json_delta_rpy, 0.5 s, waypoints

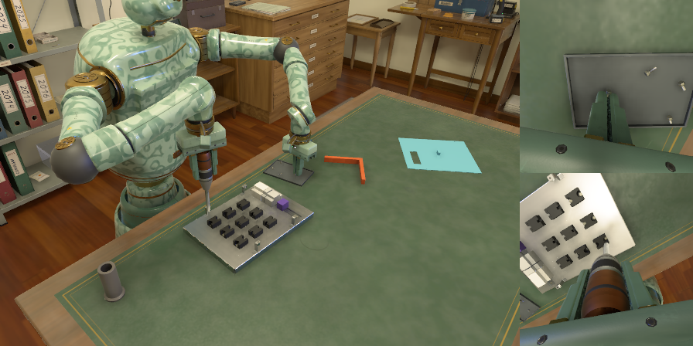R 422 -220 202, 0 0 -100, -57 -82 0, 38. L 535 146 15, -1 0 -100, -94 33 1, 2. Base. Camera 930 -903 775, -38 73 -57, 89 45 -1

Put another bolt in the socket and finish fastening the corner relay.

{"right": {"position": {"x": 0.8, "y": 13.3, "z": 3.6}, "rotation": {"roll": 0.3, "pitch": -0.4, "yaw": 1.5}, "grip": 0.25}, "left": {"position": {"x": -0.4, "y": -0.5, "z": 9.4}, "rotation": {"roll": -0.4, "pitch": -0.2, "yaw": 0.0}, "grip": 0.00}}
